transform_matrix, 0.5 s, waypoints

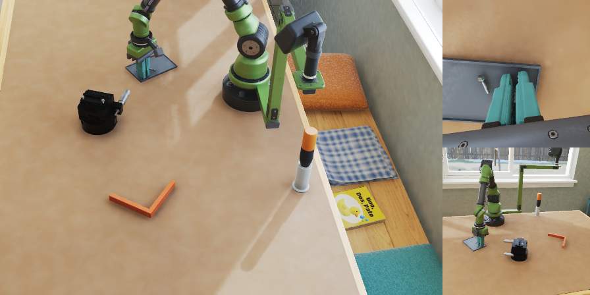R 332 -126 15, 0 0 -100, 70 71 0, 8. Camera 364 1585 1354, -13 -70 -70, -99 14 4
matrix: -0.710 0.704 0.000 0.332 0.704 0.710 -0.001 -0.126 -0.001 -0.001 -1.000 0.015; gripper: 0.008

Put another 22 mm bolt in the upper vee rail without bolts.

matrix: -0.643 0.762 -0.074 0.345 0.754 0.647 0.113 -0.102 0.134 0.016 -0.991 0.084; gripper: 0.000
